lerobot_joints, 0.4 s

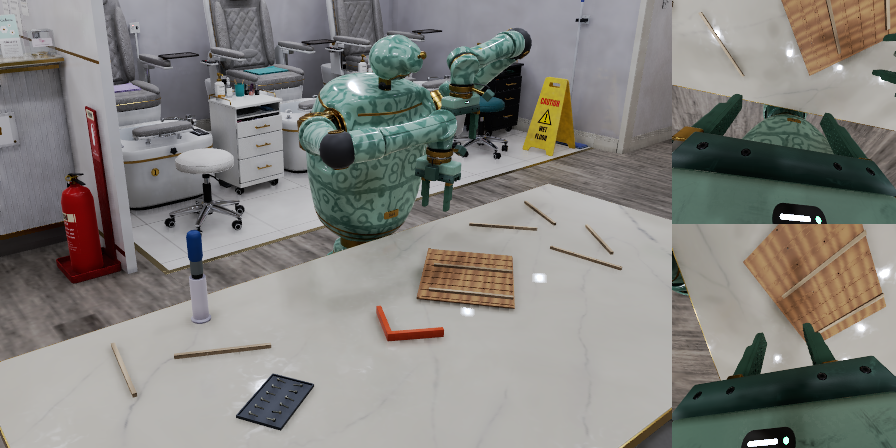R joints 110 32 -87 114 -120 116 -62, 441 -101 198, -1 -1 -100, 96 27 -1, 52. L joints 153 29 -102 122 164 -97 114, 338 86 327, 0 0 -100, 0 -100 0, 110. Torso joints 230. Base. Camera 1597 -1322 816, -74 56 -38, 61 79 0
{"right_j1.pos": 109.7, "right_j2.pos": 31.5, "right_j3.pos": -86.6, "right_j4.pos": 114.2, "right_j5.pos": -120.0, "right_j6.pos": 116.0, "right_j7.pos": -61.5, "right_grip.pos": 47, "left_j1.pos": 153.0, "left_j2.pos": 29.2, "left_j3.pos": -102.3, "left_j4.pos": 122.3, "left_j5.pos": 163.6, "left_j6.pos": -96.6, "left_j7.pos": 113.7, "left_grip.pos": 100, "t1.pos": 229.8, "forward.pos": 0.0, "left.pos": 0.0, "turn_left.pos": 0.0}

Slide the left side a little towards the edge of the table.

{"right_j1.pos": 96.6, "right_j2.pos": 22.9, "right_j3.pos": -85.5, "right_j4.pos": 102.6, "right_j5.pos": -132.7, "right_j6.pos": 114.0, "right_j7.pos": -27.7, "right_grip.pos": 28, "left_j1.pos": 152.5, "left_j2.pos": 29.2, "left_j3.pos": -102.5, "left_j4.pos": 122.4, "left_j5.pos": 163.1, "left_j6.pos": -96.3, "left_j7.pos": 113.6, "left_grip.pos": 100, "t1.pos": 231.8, "forward.pos": 0.0, "left.pos": 0.0, "turn_left.pos": 0.0}
